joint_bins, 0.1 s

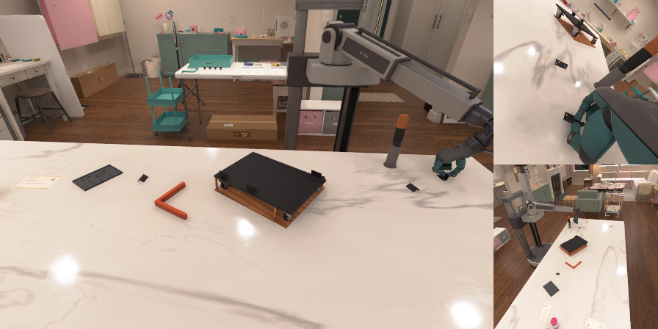R joints -36 73 293 -25 -100 137, 644 328 0, 1 0 -100, -17 -99 0, 0, tips 17 40 104, 20 51 102, 6 33 80, -8 30 73, -17 31 64. Torso joints 685. Base. Camera 1552 -332 573, -85 -8 -52, -8 100 -1

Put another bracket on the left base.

128 128 128 128 128 128 0 128 128 128 128 128 128 128 127 127 128 128 127 128 128 128 128 128 128 128
